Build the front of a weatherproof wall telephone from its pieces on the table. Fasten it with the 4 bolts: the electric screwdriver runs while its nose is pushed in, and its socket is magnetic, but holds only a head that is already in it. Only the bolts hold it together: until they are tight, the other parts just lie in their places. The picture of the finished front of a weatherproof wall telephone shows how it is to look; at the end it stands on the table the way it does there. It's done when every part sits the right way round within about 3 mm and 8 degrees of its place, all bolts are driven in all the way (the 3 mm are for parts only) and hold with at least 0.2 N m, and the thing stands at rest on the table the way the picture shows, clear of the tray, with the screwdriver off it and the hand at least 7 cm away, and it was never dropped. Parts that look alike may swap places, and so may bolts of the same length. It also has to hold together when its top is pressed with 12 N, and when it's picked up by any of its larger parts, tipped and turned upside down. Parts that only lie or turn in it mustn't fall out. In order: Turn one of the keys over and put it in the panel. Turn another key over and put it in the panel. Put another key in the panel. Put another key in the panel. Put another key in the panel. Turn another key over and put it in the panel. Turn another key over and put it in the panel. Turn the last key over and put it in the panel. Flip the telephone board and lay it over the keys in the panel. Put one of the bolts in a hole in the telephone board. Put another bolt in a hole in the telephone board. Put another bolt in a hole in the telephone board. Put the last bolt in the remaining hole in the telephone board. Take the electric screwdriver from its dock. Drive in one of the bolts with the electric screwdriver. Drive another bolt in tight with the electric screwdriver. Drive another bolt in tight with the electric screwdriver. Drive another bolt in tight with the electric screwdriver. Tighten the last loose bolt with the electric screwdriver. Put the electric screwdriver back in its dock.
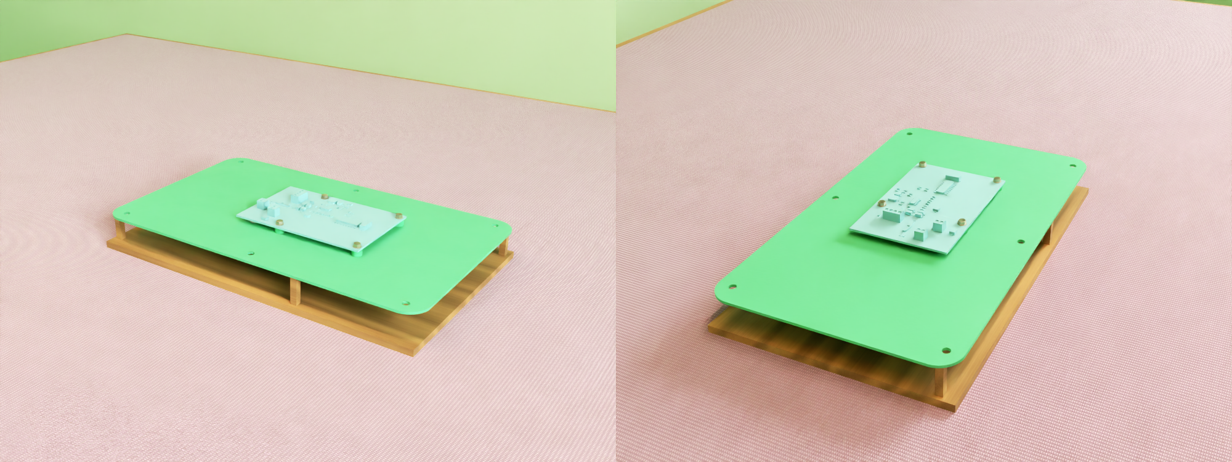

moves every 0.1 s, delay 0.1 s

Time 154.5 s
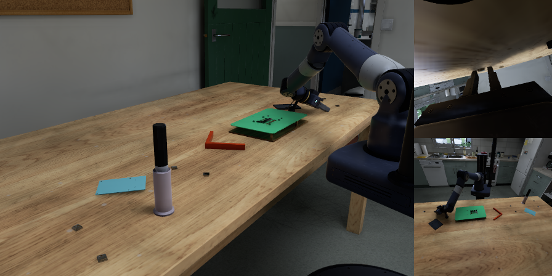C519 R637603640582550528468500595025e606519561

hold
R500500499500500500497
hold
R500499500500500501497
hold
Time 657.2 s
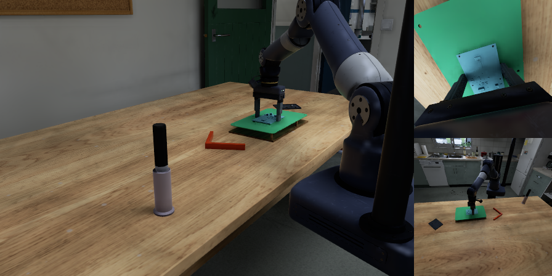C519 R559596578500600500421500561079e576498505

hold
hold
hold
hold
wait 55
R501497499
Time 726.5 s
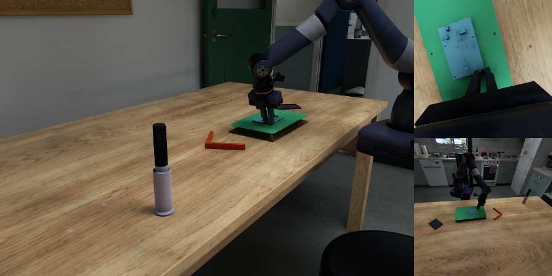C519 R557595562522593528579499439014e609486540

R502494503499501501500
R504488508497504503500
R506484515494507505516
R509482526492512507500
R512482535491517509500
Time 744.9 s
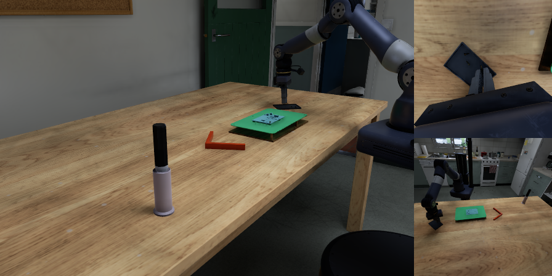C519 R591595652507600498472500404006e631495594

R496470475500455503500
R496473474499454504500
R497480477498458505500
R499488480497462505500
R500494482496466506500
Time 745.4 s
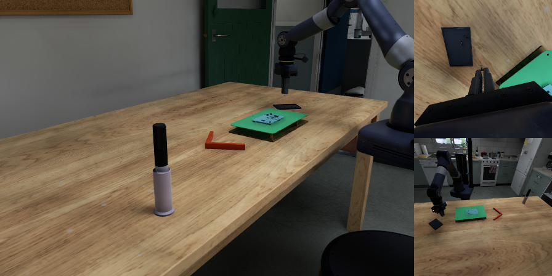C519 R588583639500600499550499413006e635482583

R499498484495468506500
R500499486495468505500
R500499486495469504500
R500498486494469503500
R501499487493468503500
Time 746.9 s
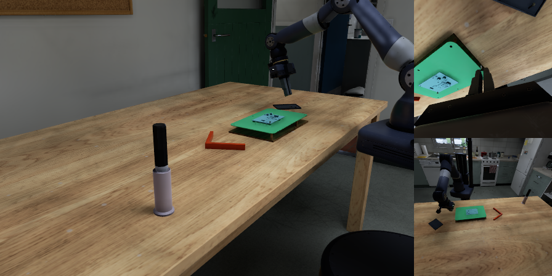C519 R587582620528592471572500569006e625489584

R500498492496469494500
R499499492497469494500
R498499492497468494500
R497498493498469493500
R496497492499469493500
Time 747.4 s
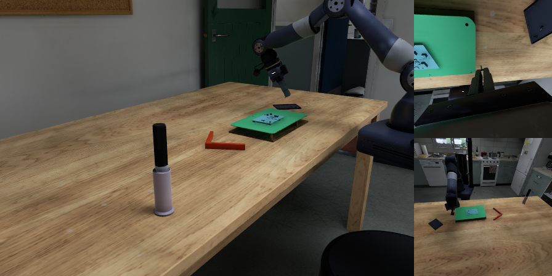C519 R586581616551585490520500598006e617492577

R497498492500469493500
R497499492501469493500
R496499492502469494500
R495498492502469494500
R495498491503469494500
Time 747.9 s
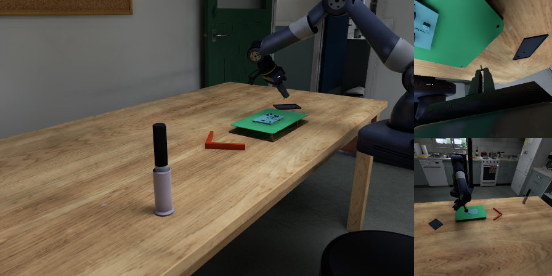C519 R583581611558578524461500592006e613489566

R496498490504469494500
R496499490505469495500
R495499490505469496500
R495499490505469496500
R496498489506469496500
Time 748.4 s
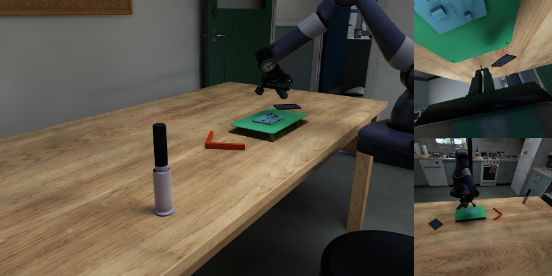C519 R580581606542570558420500560006e614483555

R496498489506468498500
R495499488506468499500
R495499488507469499500
R495499488507469500500
R495498488507469501500
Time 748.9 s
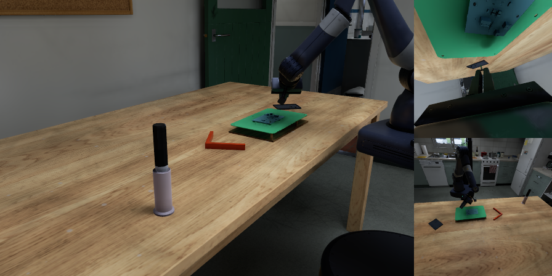C519 R577580599497559581400500497006e623475544

R495498488507469501500
R494499488507469502500
R495499488506469503500
R495500487506470504500
R495502486506471505500
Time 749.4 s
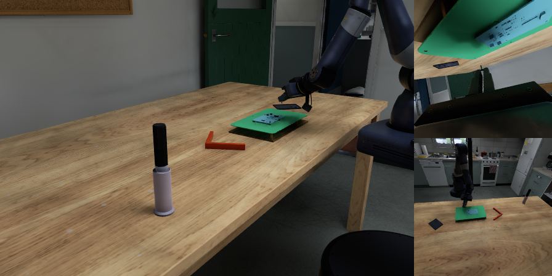C519 R574580593454549574415500448006e627472544

R494506481506476506500
R493510475505482506500
R493513474505488506500
R494515479504495505500
R495513487503499504500
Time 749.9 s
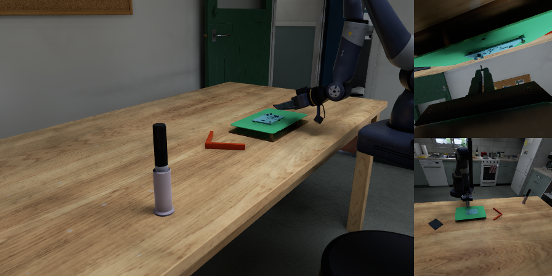C519 R570587581427536558438500422006e615481546

R498509493
R500504498
R501501500
hold
hold
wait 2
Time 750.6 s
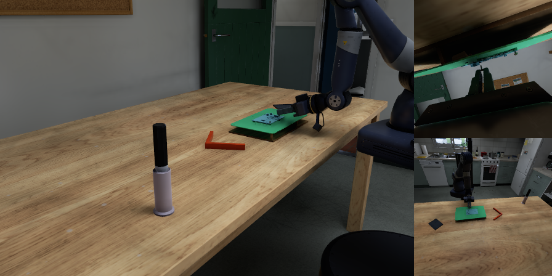C519 R569589579426534558438500422006e610485545

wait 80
R501500501
R500502502
R500503502
R500503501
R501502500
hold
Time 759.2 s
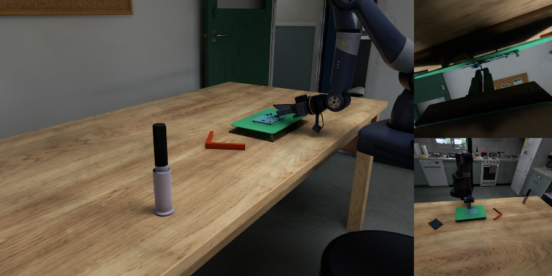C519 R569590579426534558438500422006e609486545

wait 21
R500500500
hold
R501501500
R501501500
R501501500
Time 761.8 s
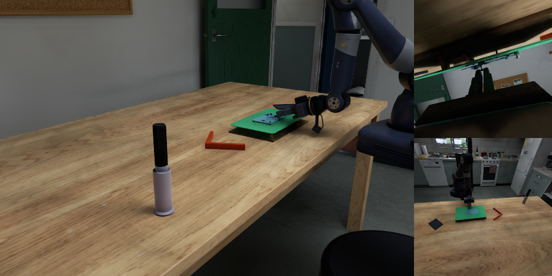C519 R569591579426534558438500422006e608487545

R501501500
R501501500
R501501500
hold
hold
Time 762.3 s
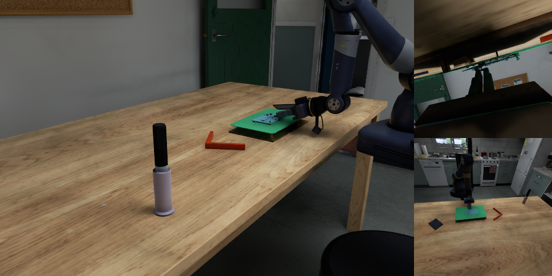C519 R569592579426534558438500422006e607488545

hold
hold
hold
hold
hold
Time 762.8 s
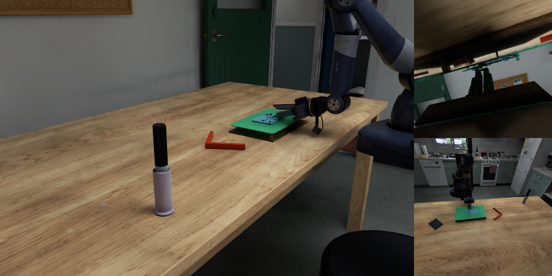C519 R569592579426534558438500422006e607488545

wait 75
R502500499
hold
R501499500
hold
hold
hold
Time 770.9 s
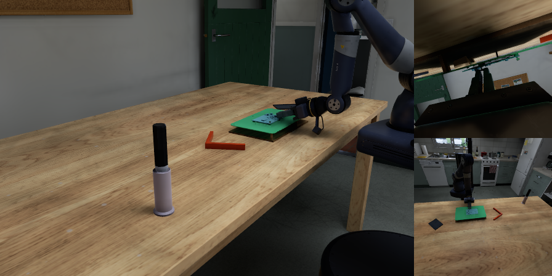C519 R569592579426534558438500422006e607488545

hold
R501500500500499500508
hold
hold
hold
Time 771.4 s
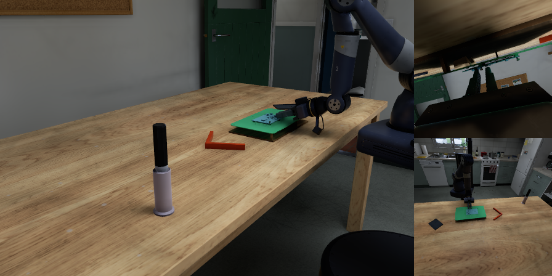C519 R569592579426534558439500421014e607488546

hold
hold
hold
hold
hold
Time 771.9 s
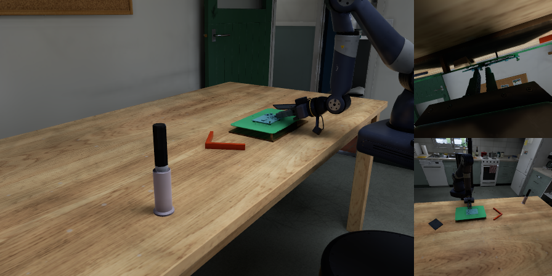C519 R569592579426534558439500421014e607488546

hold
hold
hold
hold
hold
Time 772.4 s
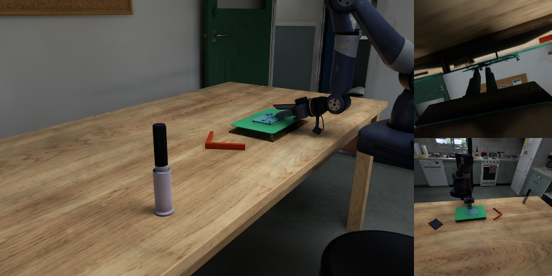C519 R569592579426534558439500421014e607488546

hold
hold
hold
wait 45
R501497501
R501495501500501500500
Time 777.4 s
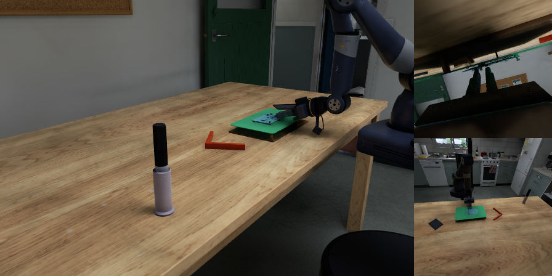C519 R569592579426534558439500421014e608488546

R502493502500505500500
R503491505499509499516
R503489509498515498500
R504488513496521497500
R506489515495527496500
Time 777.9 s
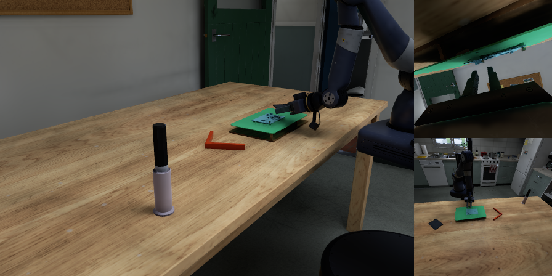C519 R570587583441538572423500437030e614481540

R508489516494530496500
R508491515493531497500
R508493515493532497500
R508496514492533498500
R508499513492532499500
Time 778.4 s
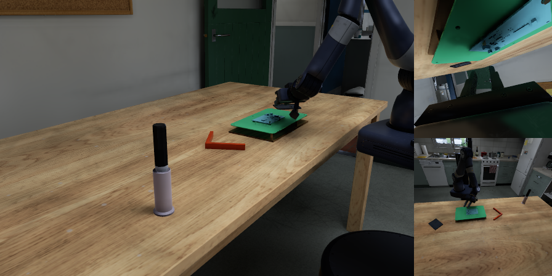C519 R573583591492550586400500490030e617478538

R508500514492532500500
R508501514493532501500
R508502513493531502500
R508502513493532503500
R508501513494532504500
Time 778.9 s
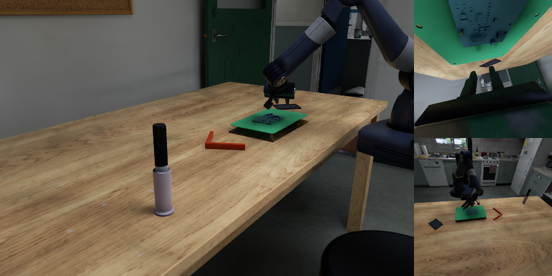C519 R577584598538562569413500549030e611485547

R508501513494531504500
R507500513495531505500
R506501514496531505500
R507502513496531506500
R507501511497531507500
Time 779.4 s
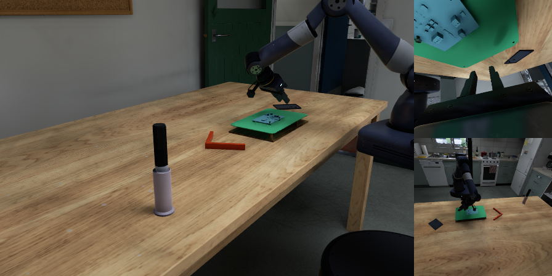C519 R580585605562572532455500589030e608493561

R507500511498532507500
R506501511498532507500
R506502511499531507500
R506502511500531508500
R506501511501531508500
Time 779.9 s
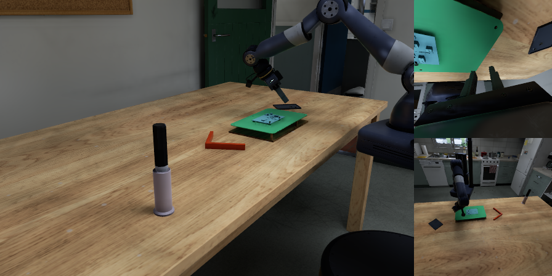C519 R583586611558581492514499599030e612497576

R506500511502531507500
R505500511503531507500
R504500511504531507500
R504500511504531506500
R504500512504531506500
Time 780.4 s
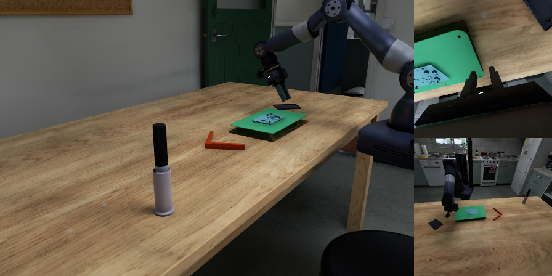C519 R585586617535588469568499573030e620495585

R505501512505531505500
R505502511506531504500
R505502510507531503500
R504501511507531503500
R504500512508531502500
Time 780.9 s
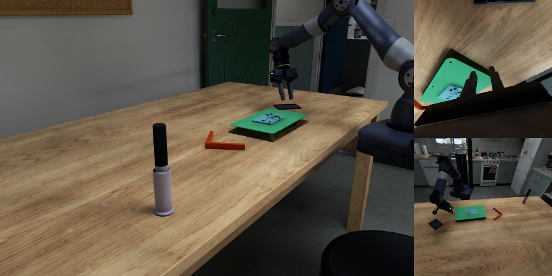C519 R588587624509594466597499523030e630489588

R504500513508531501500
R504500513508531500500
R504500514507531500500
R504501514507532499500
R504501514507531497500
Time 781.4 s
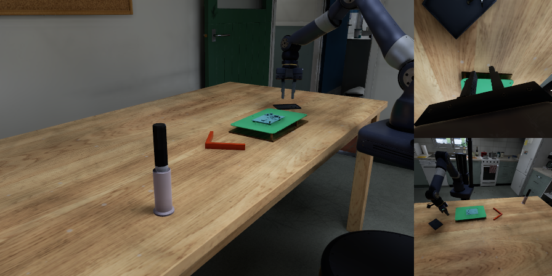C519 R590588631493598480593499463030e636484586

R504501514507531496500
R504501515507531496500
R504501514506531496500
R504502514505531495500
R504502514504532494500
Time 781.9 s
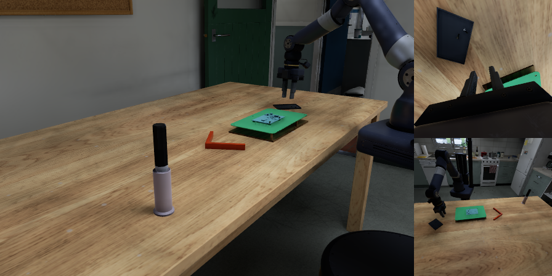C519 R592589639495600495556499417030e637483586

R503501514504531493500
R504501515503530493500
R505503516502528494500
R506507519501523495500
R507513520501518496500
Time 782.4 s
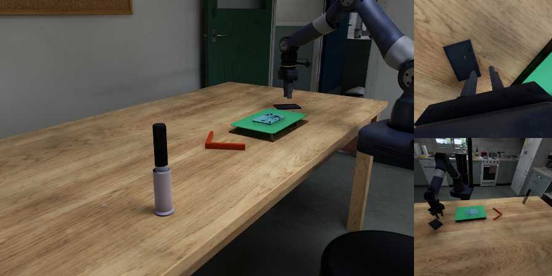C519 R594591647505600499510499400030e634487589

R509517521501511497500
R510518520500505498500
R509515516
R506509511
R503504506
